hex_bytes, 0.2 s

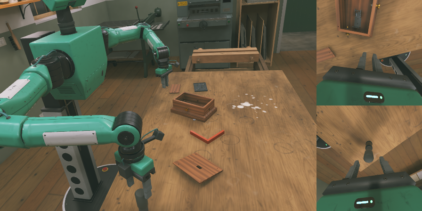R -111 543 508, 0 100 0, 74 0 -67, 63. L -17 618 1393, 0 100 0, -63 0 -78, 19. Base. Camera 801, -5 48 88, 100 10 0

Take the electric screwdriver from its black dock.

81D7EA8FB80B81C800849800800800800800800D3F800800800
